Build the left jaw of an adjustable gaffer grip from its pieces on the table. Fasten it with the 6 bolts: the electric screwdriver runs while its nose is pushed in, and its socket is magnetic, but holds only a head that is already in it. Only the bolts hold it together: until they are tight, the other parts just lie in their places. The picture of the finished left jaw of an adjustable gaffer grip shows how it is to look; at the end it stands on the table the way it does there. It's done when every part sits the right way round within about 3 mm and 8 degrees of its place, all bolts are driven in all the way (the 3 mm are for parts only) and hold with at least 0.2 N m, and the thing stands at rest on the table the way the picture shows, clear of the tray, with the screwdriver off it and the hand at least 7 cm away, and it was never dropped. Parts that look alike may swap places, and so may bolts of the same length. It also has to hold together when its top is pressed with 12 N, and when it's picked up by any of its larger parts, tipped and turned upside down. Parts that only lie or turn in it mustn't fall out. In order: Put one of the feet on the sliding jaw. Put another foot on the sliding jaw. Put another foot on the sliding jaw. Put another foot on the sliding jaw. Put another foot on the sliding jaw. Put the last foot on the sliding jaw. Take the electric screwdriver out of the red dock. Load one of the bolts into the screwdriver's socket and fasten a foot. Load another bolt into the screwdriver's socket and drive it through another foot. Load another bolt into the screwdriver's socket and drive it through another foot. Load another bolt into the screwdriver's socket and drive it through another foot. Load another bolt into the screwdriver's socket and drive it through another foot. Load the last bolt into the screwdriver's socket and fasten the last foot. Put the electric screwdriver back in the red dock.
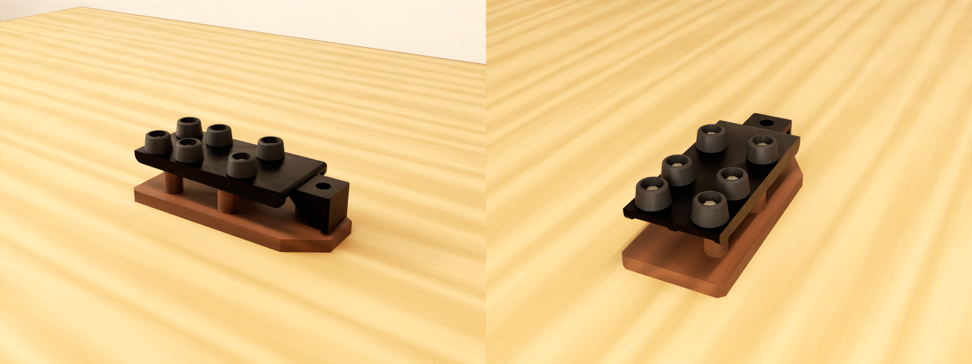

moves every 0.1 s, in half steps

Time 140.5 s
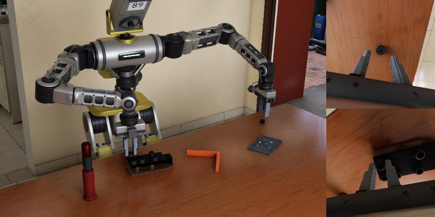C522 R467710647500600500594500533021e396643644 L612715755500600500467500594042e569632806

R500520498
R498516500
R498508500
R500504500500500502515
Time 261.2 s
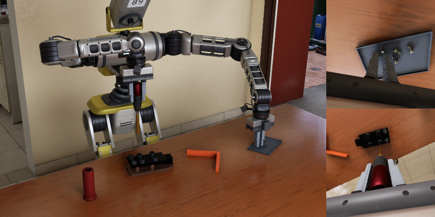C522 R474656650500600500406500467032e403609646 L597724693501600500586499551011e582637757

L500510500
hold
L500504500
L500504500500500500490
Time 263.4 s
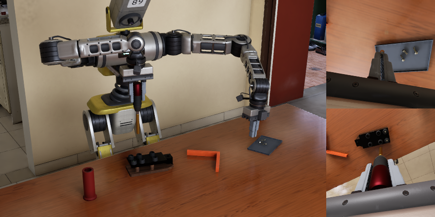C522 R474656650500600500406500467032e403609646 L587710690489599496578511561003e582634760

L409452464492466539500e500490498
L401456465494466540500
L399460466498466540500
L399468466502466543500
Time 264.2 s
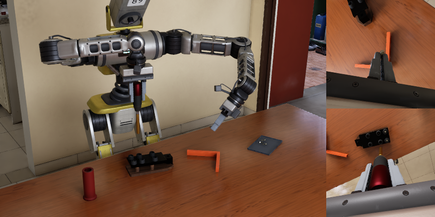C522 R475656650500600500406500467032e403608646 L544696674438575479520542589003e582636756

L395490461511472547500
L395494461513474547500
L397496462513476549500e491534464
L399498464515480548500
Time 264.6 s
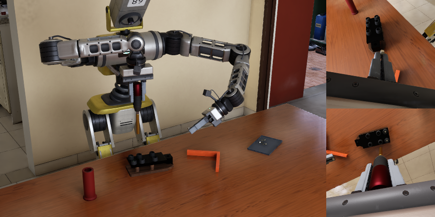C522 R474656650500600500406500467032e403609646 L521695666419552472489533594003e580642749

L401498465516484544500
L399498466516486544500
L399502466516488546500
L405502465518490546500
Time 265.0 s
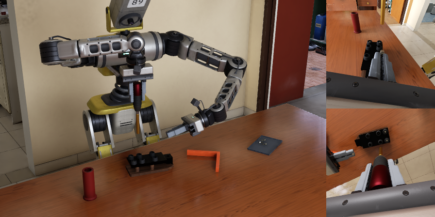C522 R474656650500600500406500467032e403609646 L499695659409527469472514595003e575654740

L413502467518492544500
L422504471512494531500e460548464
L431506477505496515500
L439506478503498505500
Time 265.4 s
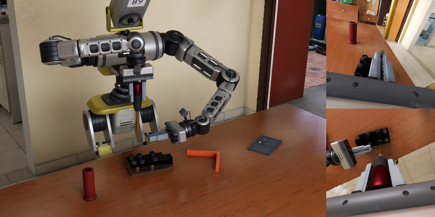C522 R474656650500600500406500467032e403609646 L482696653406511467467500594003e566665732

L445506479
L458506484
L471506490
L484502497
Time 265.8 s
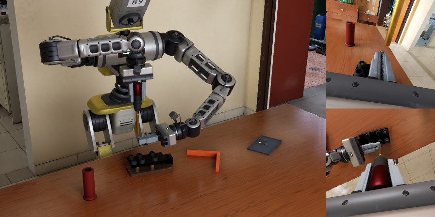C522 R474656650500600500406500467032e403609646 L474697650406511467467500594003e561667726

hold
hold
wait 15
R500500500
R500502498
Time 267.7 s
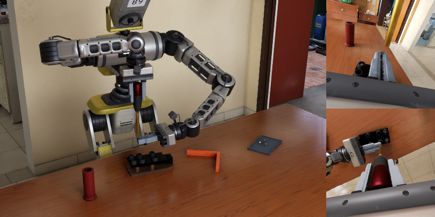C522 R475656650500600500406500467032e403609646 L474697650406511467467500594003e561667726

R501506496
R501508496
R501510496
R500508498
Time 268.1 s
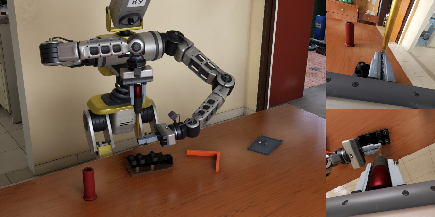C522 R475658649500600500406500467032e403610646 L474697650406511467467500594003e561667726

R500508500
R500506500
R500506500
R500504500
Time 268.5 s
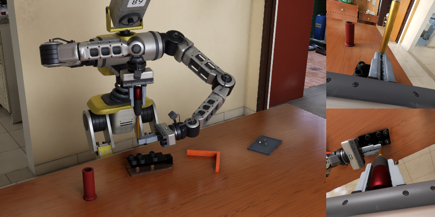C522 R475660649500600500406500467032e403611646 L474697650406511467467500594003e561667726

R500504500
R500504502 L500500500500500500509
R500506502
R500510500
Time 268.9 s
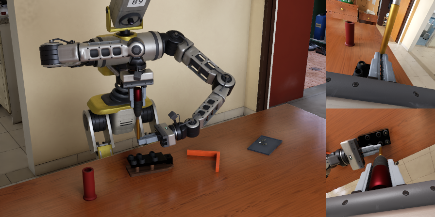C522 R475661649500600500406500467032e403611646 L474697650406512467467500594004e561667726

R500510500
hold
hold
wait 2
R500500500
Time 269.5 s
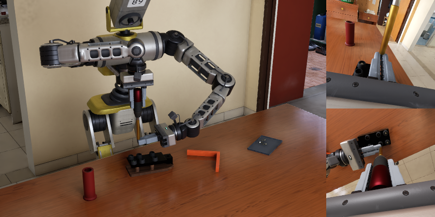C522 R475661649500600500406500467032e403612646 L474697650406512467467500594004e561667726

R500494500
hold
hold
hold
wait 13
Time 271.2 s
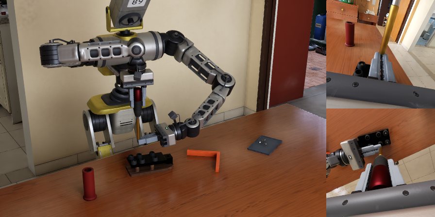C522 R475661649500600500406500467032e403611646 L474697650406511467467500594004e561667726

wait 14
L500500500500500500540
hold
hold
hold
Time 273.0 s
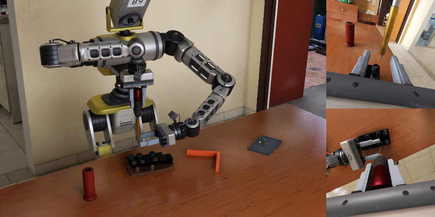C522 R475661649500600500406500467032e403611646 L474697650406511467467500594044e561667726

hold
L500506500501500494500
L498514500505500487500
R500510500 L498524500509500475500
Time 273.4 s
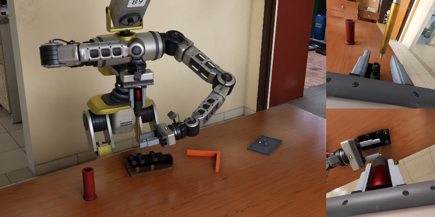C522 R475661649500600500406500467032e403611646 L474698649407516467467500594044e561665725

R500524498 L498534500512500468500
R500538498 L498534500511500465500
R502542498 L500530500510500469500
R502538500 L502522500508500477500
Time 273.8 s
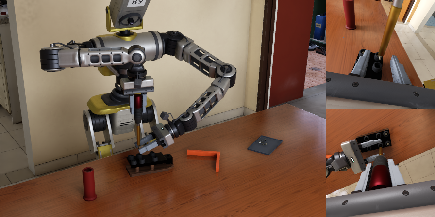C522 R475668649500600500406500467032e403615645 L473705649413540469467500594044e562654718

R502528500 L500516502505500483500
R500516500 L500508502504500491500
L500502500
hold
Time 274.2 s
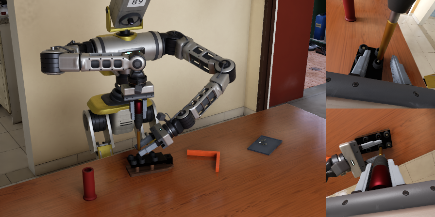C522 R475673649500600500406500467032e403617644 L474707650417547471467500594044e561649715

hold
hold
hold
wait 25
R500500500
